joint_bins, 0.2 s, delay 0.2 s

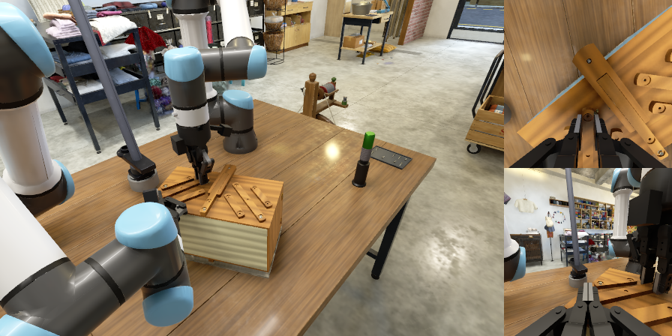R joints 9 29 99 39 55 1, 333 -103 189, -90 44 -2, 44 90 0, 0. L joints 39 1 112 113 90 -62, 340 22 196, 0 0 -100, 98 -19 0, 15. Camera 855 -306 619, -58 58 -57, 72 70 -3

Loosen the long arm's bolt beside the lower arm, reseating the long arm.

126 125 132 129 124 130 0 128 128 128 128 128 127 1
